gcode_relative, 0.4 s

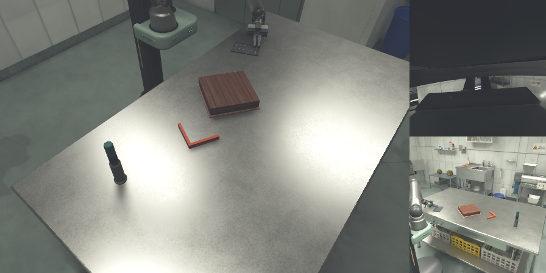R 523 233 17, 50 -77 -38, 84 54 0, 11. Base. Camera 1252 -1091 933, -42 51 -75, 77 64 0

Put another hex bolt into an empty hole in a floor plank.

G91 G1 X0.0 Y0.0 Z0.0 A0.2 B0.1 C0.0 S7.3
